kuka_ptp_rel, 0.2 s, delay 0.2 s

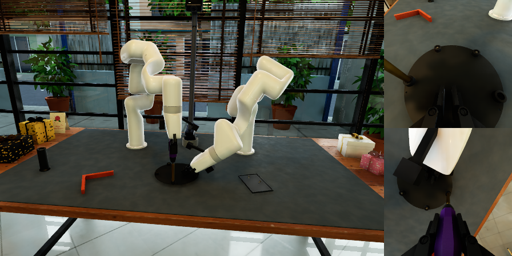R joints 50 15 -16 107 5 59 -76, 492 -23 177, -1 0 -100, 95 30 -1, 29. L joints -29 36 54 135 60 28 -139, 418 31 35, -14 -78 -61, -98 17 0, 12. Camera 1378 136 528, -95 -9 -29, -10 100 2

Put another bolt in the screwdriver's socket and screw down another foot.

R: PTP_REL {A1 0.04, A2 0.03, A3 0.04, A4 0.06, A5 0.00, A6 -0.10, A7 0.07}
R: GRIP(0.4)
L: GRIP(12.0)
